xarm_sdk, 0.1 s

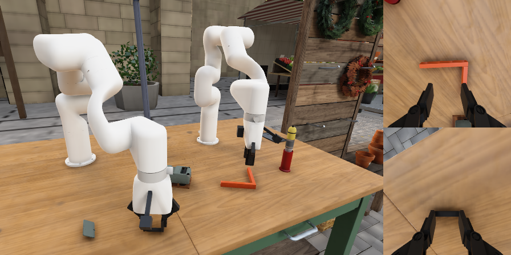R 586 -123 32, 0 0 -100, -41 -91 0, 42. L 476 283 109, 0 0 -100, 85 -53 1, 50. Camera 1054 -230 480, -86 39 -33, 41 91 3
right.set_servo_cartesian([586.3, -122.9, 32.5, 179.9, -0.1, -24.4])
right.set_gripper_position(400)
left.set_servo_cartesian([476.3, 282.6, 108.5, 179.7, 0.1, 58.3])
left.set_gripper_position(478)

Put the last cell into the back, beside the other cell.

right.set_servo_cartesian([583.9, -117.3, 55.5, 180.0, -0.1, -26.9])
right.set_gripper_position(320)
left.set_servo_cartesian([476.3, 282.7, 108.6, 179.6, 0.1, 58.3])
